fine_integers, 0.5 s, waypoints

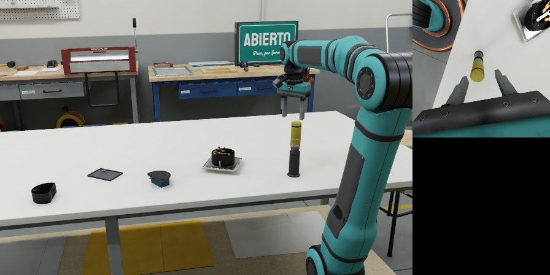R 468 -13 239, 4 -4 -100, 76 65 0, 60. Camera -814 509 607, 94 -15 -32, -16 -99 -2
46778,-1315,23885,12859,28058,-360,5970

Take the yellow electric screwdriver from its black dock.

46287,-2749,23353,13278,28461,-134,5970
